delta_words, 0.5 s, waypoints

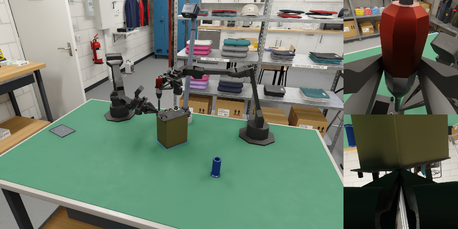R -83 551 1125, 94 28 -18, 20 -6 98, 0. L -66 413 1123, -71 28 -65, -68 0 73, 33. Camera 1507, 0 45 89, 100 0 0

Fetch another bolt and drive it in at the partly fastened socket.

R right 0 tipaway 0 L down 1 near 2 tipaway 0 close 10
